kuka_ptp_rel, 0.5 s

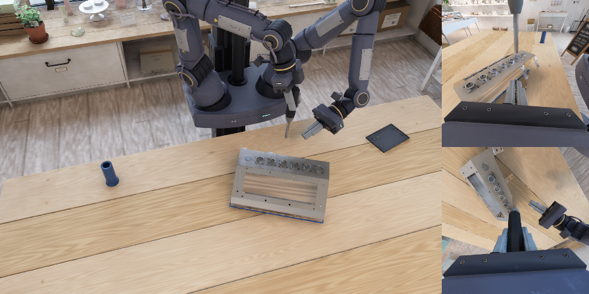R joints -36 20 4 88 -16 64 -1, 441 30 338, 26 26 -93, -70 71 0, 28. L joints 21 29 2 120 63 55 27, 417 112 149, 22 -89 -39, -97 -20 -10, 2. Torso joints 457. Base. Camera 1204 -411 1092, -64 17 -75, 27 96 -1

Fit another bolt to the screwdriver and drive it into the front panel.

R: PTP_REL {A1 -0.07, A2 -0.10, A3 0.01, A4 0.03, A5 -0.02, A6 0.07, A7 0.07}
R: GRIP(0.0)
L: PTP_REL {A1 -1.62, A2 8.74, A3 7.21, A4 1.79, A5 15.80, A6 -0.65, A7 -7.24}
L: GRIP(0.3)
